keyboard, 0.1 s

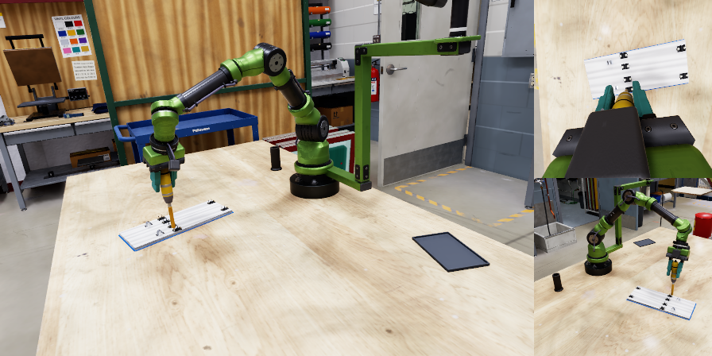R -310 325 938, -26 91 33, 78 -1 63, 34. Camera 473, -3 33 94, 100 8 0

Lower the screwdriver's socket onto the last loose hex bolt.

> f3 x10
